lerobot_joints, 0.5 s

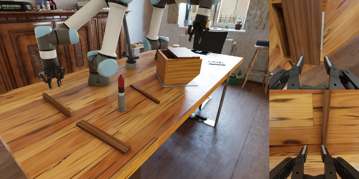R joints -108 -17 141 124 90 -106, 97 -745 107, 0 1 -100, -4 -100 -1, 37. L joints 23 16 78 90 82 157, 538 32 300, -11 -11 -99, 71 69 -16, 55. Camera 989 -1130 489, -58 69 -43, 76 64 1
{"right_j1.pos": -107.7, "right_j2.pos": -16.9, "right_j3.pos": 141.2, "right_j4.pos": 123.8, "right_j5.pos": 90.3, "right_j6.pos": -105.6, "right_grip.pos": 43, "left_j1.pos": 23.1, "left_j2.pos": 16.0, "left_j3.pos": 78.2, "left_j4.pos": 90.5, "left_j5.pos": 81.6, "left_j6.pos": 156.9, "left_grip.pos": 64}

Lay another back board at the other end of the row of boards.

{"right_j1.pos": -105.4, "right_j2.pos": -3.9, "right_j3.pos": 140.3, "right_j4.pos": 136.3, "right_j5.pos": 90.3, "right_j6.pos": -103.3, "right_grip.pos": 37, "left_j1.pos": 23.1, "left_j2.pos": 16.0, "left_j3.pos": 78.1, "left_j4.pos": 90.4, "left_j5.pos": 81.6, "left_j6.pos": 156.9, "left_grip.pos": 64}
